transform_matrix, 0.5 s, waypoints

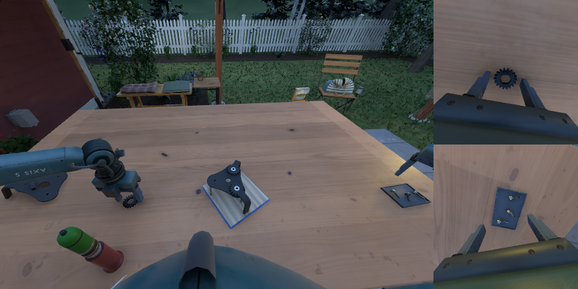R 354 -694 77, 0 0 -100, -86 -51 0, 90. L 411 267 19, 0 0 -100, -12 -99 0, 65. Base. Head -5 41. Camera 113 -7 499, 75 -6 -66, -8 -100 0
right matrix: 0.505 -0.863 -0.001 0.354 -0.863 -0.505 0.002 -0.694 -0.002 -0.001 -1.000 0.077; gripper: 0.090
left matrix: 0.993 -0.115 -0.002 0.411 -0.115 -0.993 0.003 0.267 -0.002 -0.003 -1.000 0.019; gripper: 0.065
base: 0.000 0.000 0.000
head: -0.083 0.717

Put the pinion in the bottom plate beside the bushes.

left matrix: 0.993 -0.119 0.000 0.411 -0.119 -0.993 0.003 0.267 -0.001 -0.003 -1.000 0.009
